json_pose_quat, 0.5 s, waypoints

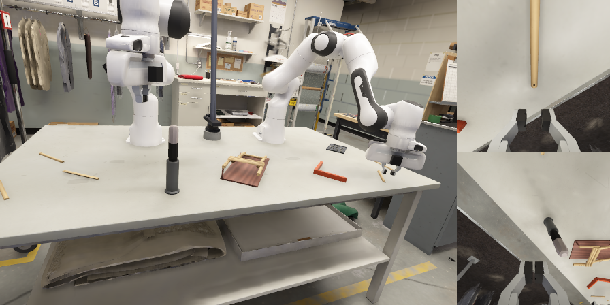R 597 -397 301, 0 0 -100, -80 61 1, 3. L 662 559 56, -1 0 -100, 67 74 -1, 18. Camera 1292 -425 406, -87 36 -33, 35 93 10
{"right": {"position": [0.597, -0.397, 0.301], "rotation": [0.000, 0.444, -0.896, -0.003], "gripper": 0.003}, "left": {"position": [0.662, 0.559, 0.056], "rotation": [0.004, -0.359, -0.933, 0.001], "gripper": 0.018}}

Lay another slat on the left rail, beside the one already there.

{"right": {"rotation": [0.002, 0.444, -0.896, 0.000], "gripper": 0.006}, "left": {"position": [0.660, 0.562, 0.014], "rotation": [0.003, -0.363, -0.932, 0.001]}}
